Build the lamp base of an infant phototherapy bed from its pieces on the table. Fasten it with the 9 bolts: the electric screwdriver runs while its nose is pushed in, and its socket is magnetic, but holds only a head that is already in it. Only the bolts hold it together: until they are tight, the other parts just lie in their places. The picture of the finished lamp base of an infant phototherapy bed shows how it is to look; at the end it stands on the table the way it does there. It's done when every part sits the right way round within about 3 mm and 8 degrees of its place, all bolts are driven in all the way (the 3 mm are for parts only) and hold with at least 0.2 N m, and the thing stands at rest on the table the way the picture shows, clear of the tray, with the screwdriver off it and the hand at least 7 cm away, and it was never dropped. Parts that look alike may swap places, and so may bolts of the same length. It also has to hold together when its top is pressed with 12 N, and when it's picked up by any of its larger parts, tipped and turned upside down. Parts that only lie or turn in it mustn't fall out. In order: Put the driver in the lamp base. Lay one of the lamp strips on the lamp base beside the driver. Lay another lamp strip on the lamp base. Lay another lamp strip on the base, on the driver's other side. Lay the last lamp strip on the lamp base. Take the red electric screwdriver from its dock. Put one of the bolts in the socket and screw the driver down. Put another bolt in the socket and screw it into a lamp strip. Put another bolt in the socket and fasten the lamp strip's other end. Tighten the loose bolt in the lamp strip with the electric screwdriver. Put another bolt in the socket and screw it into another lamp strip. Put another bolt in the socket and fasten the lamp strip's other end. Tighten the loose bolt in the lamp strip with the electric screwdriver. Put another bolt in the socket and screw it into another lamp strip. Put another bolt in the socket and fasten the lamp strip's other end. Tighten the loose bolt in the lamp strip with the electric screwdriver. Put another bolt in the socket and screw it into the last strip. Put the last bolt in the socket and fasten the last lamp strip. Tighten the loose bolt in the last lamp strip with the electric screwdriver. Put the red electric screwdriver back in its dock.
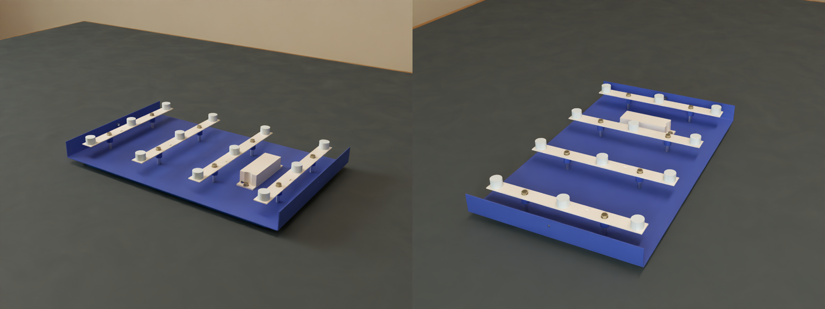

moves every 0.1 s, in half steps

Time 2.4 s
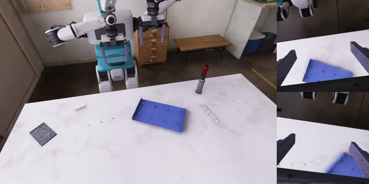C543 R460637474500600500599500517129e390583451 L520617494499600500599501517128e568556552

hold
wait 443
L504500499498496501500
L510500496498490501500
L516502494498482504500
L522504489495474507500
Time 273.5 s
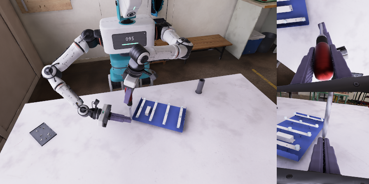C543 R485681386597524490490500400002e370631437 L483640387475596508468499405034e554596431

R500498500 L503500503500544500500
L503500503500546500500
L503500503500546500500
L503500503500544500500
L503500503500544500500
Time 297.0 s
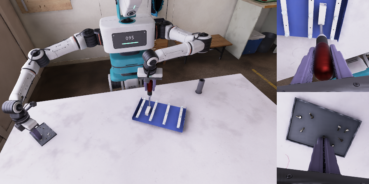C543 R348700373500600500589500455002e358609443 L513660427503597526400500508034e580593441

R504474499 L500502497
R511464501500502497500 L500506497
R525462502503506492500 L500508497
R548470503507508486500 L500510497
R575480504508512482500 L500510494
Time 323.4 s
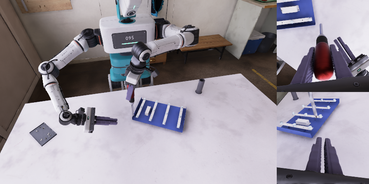C543 R462683385588543518503533406008e370621433 L486641395476597508467500406034e562582435

R423508500536522529500 L526512554503526500500
R422508502536522529500 L526510554502526499500
R423508503536522529500 L525510553500524500500
R423508506536524529500 L520516544501520502500
R422506505535526528500 L514522531503516500500
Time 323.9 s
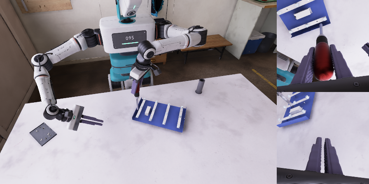C543 R440685385577562517469559425008e363612437 L492645409478596514447500415034e572584438

R423506503531530526500 L506524519
R422508502528534526500e480472523 L502522509500504500500e504504502
R422508502526536527500 L501516504
R422506499525536526500 L498510501500500500500
R422506499525538526500
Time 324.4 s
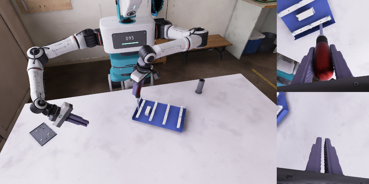C543 R418687385564576512434563459008e357606444 L493651412478596516443501418034e573586438

R423506500524538527500 L500500500
R423506500524538527500
R422506499524538527500
R422504499522538526500
R422504502521540524500
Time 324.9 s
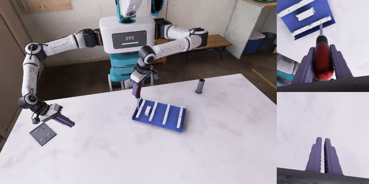C543 R396688385547588509412547501008e354602449 L493651412479596516443501418034e573586438

R422504502517542525500
R422502502513544524500e492488518
R422502502510546523500
R421502500507546523500
R421504500506546522500 L500500500
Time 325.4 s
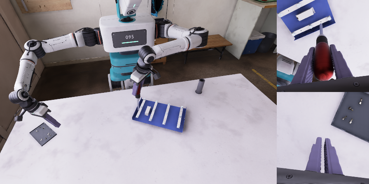C543 R374689385529596504414525544008e351600454 L493651412479596516443501418034e573586438

R421502500506546522500
R420502503506548522500
R419502504504548523500
R422506502506544522500
R429510501506540519500
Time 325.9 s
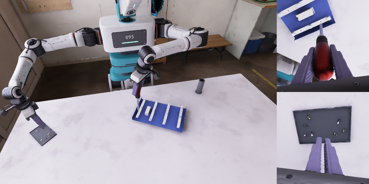C543 R352690385510600500439506579008e350600458 L493651412479596516443501418034e573586438

R446518502503532516500
R463522500502522511500
R480522499501512507500
R493518501
R498510501
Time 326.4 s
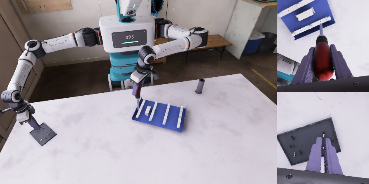C543 R342696385501600501455500589008e351601455 L493651412479596516443501418034e573586438

R500502500500500500500
hold
hold
hold
hold
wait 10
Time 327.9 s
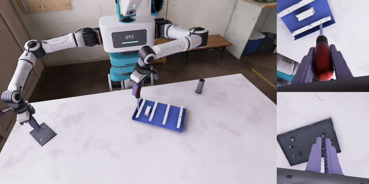C543 R342696385501600501455500589008e351601455 L493651412479596516443501418034e573586438

hold
hold
hold
hold
hold
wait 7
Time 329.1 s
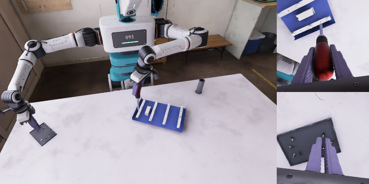C543 R342696385501600501455500589008e351601455 L493651412479596516443501418034e573586438

hold
hold
hold
hold
hold
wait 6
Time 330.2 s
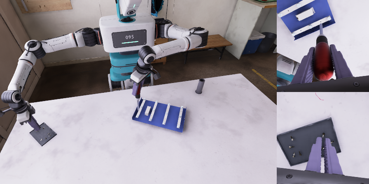C543 R342696385501600501455500589008e351601455 L493651412479596516443501418034e573586438

hold
hold
hold
hold
hold
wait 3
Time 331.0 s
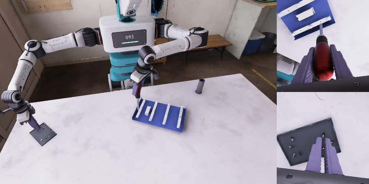C543 R342696385501600501455500589008e351601455 L493651412479596516443501418034e573586438

hold
hold
hold
hold
hold
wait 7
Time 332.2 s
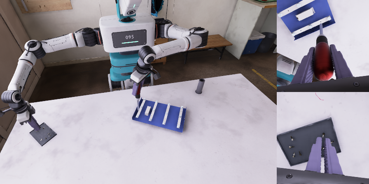C543 R342696385501600501455500589008e351601455 L493651412479596516443501418034e573586438

hold
hold
hold
hold
hold
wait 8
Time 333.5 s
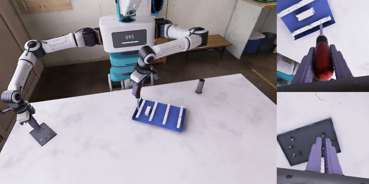C543 R342696385501600501455500589008e351601455 L493651412479596516443501418034e573586438

hold
hold
hold
hold
hold
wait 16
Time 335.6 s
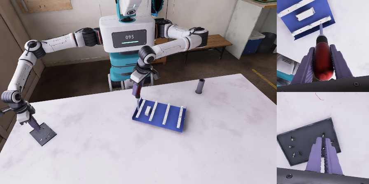C543 R342696385501600501455500589008e351601455 L493651412479596516443501418034e573586438

hold
hold
hold
hold
hold
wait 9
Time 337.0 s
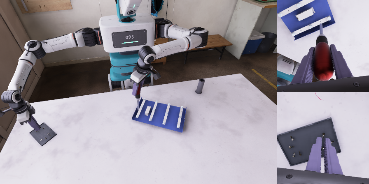C543 R342696385501600501455500589008e351601455 L493651412479596516443501418034e573586438

hold
hold
hold
hold
hold
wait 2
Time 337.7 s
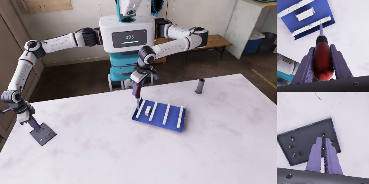C543 R342696385501600501455500589008e351601455 L493651412479596516443501418034e573586438

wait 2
L500500500
R500502500 L500502500
R500506500 L500504500
R500512500 L503506500
R498514501 L504508499
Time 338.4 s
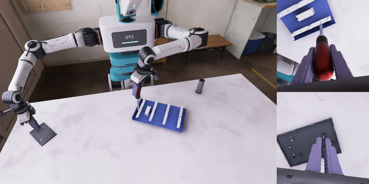C543 R342697385501600501455500589008e351602455 L493652412479596516443501418034e573586438

R498516501 L503510497
R499514498 L502508499
R500512500 L500506500
R500508500500500500493 L500504500
R502504499 L500502500
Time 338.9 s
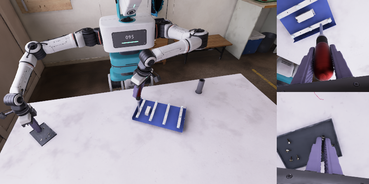C543 R342701385501600501455499589008e352602453 L494655412479596516443501418034e574587438

R502502499
hold
hold
hold
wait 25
R500498500
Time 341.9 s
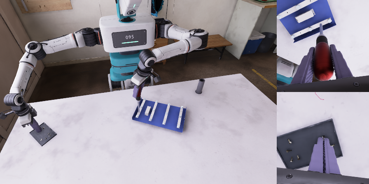C543 R342701385500600501455500589002e352602453 L494655412479596516443501418034e574588438

R499490498
R500478497 L500500500
R507468499499498498500
R521464500497492497500 L500502500
R541466501492482494500 L500504500
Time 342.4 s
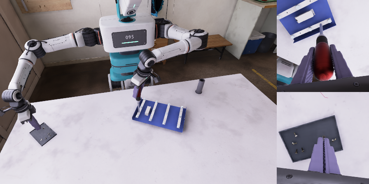C543 R346693385502600499451502587002e350601456 L494656411479596516443501418034e574588438

R565474499487472488500 L500504500
R585486497484464485500
R599494498481458482500 L500504500
R603496500480456480500
R606494500482456479500
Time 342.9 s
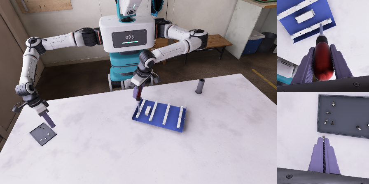C543 R371690385521597486424525561002e347601465 L494656411479596516443501418034e573588438

R606496500481456482500
R606496500479458482500
R605492499476460481500
R605492499473460484500
R605494496468462488500
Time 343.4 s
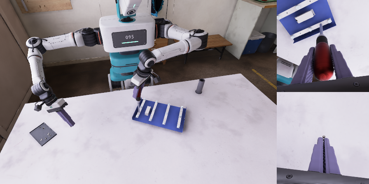C543 R401688385542588477413547519002e347602466 L494656411479596516443501418034e573588438

R605496496467464489500
R605494499465464488500
R605492501465464488500
R605494501464464489500e509502471
R603494503462466490500
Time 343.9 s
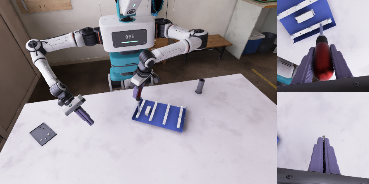C543 R431686385561573468421554471002e348603461 L494656411479596516443501418034e573588438

R602494504462468490500
R602494504461470492500
R600492503457472493500e520520459
R600490503455476494500
R602490501454480495500
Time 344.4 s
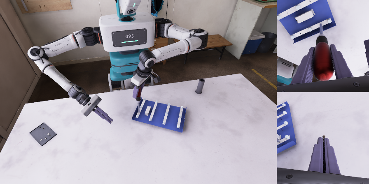C543 R459685386575553460437538433002e354608450 L494656411479596516443501418034e573587438

R602490501454480495500
R603490500452478494500
R599490498455480494500
R589492499461482494500
R575492498465486496500e545534461
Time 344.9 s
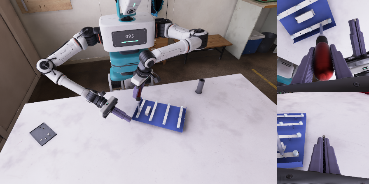C543 R486682387585531458453508412002e367620436 L494656411479596516443501418034e573587438

R554494501476490497500
R531496502486494499500
R513500502
R503502500
hold
hold
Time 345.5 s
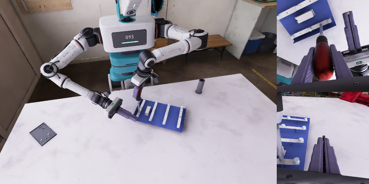C543 R492681387587526458457500410002e372623432 L494656411479596516443501418034e573588438

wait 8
L502506499
L503508497
L503510497
L503510497
L503510497
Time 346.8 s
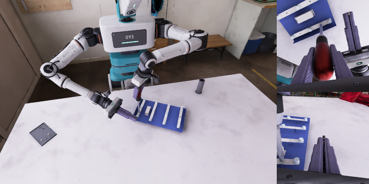C543 R492681387587526458457500410002e372623432 L494656411478596516443501418034e574589438

hold
hold
L503510497
hold
hold
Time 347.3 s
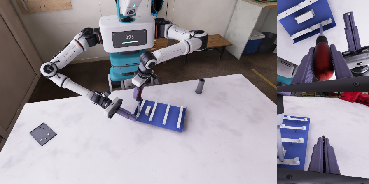C543 R492681387587526458457500410002e372623432 L494657411478596517443501418034e574589438

L504508499
hold
hold
hold
hold
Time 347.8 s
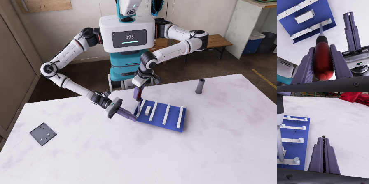C543 R492681387587526458457500410002e372623432 L494657411477596516443501418034e574589438

hold
L502506499
L500502500
L498500501
L498500501
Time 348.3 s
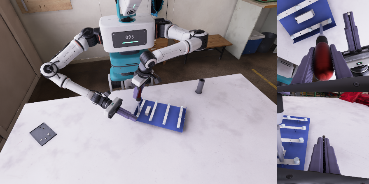C543 R492681387587526458457500410002e372623432 L494656411478596516443501418034e574588438

L498498501
L500492503
L500484503
L498474501
L497472500
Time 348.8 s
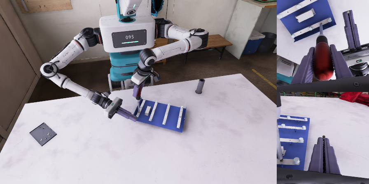C543 R492681387587526458457500410002e372623432 L494653412478596516443501418034e574587438

L497478500
L498484501
hold
hold
hold
hold
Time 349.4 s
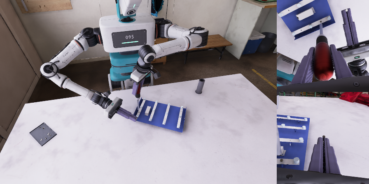C543 R492681387587526458457500410002e372623432 L493650412479596516443501418034e573585438

hold
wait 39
L499494496500502500500
L498488486500506500500
L498476470500512500500
L496460456500520500500
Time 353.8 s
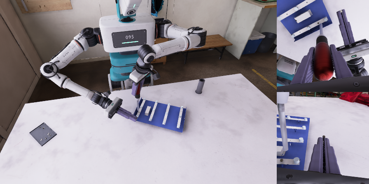C543 R492681387587526458457500410002e372623432 L493646407480596518437501422034e571585437

L494450441499526498500
L490448431497530500500
L490454434498530501500
L494466447500524500500
L495480464497516500500
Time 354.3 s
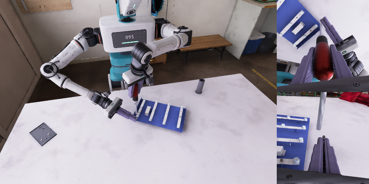C543 R492682387587526458457500410002e372623432 L491635391484596523419501441034e551581432

L496494483497508500500
L500502494
L502502499500502500500
hold
hold
hold
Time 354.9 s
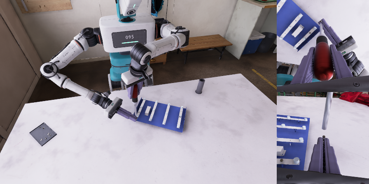C543 R492681387587526458457500410002e372623432 L491635390485596522418501443034e548581432

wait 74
L500502500
L502506499
L503510497
L503510497
L502512496
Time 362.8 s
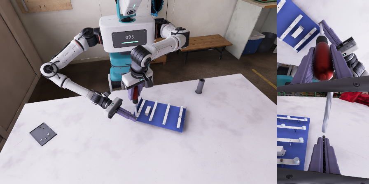C543 R492681387587526458457500410002e372623432 L491637389485596523418501443034e549583432

L502512496
L500510497
R500498500 L500506500
L498504501
L500502500
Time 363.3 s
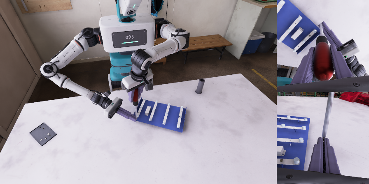C543 R492681387587526458457500410002e372623432 L491640389485596522418501443034e549584431

R500500500499500498500 L500502500
L500502500
hold
hold
hold
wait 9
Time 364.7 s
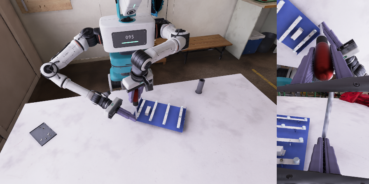C543 R492682387587526458457500410002e372624432 L491641388485596522418501443034e549584431

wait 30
R500500500500500500514
R500500500500500500510
hold
hold
hold
R495500504
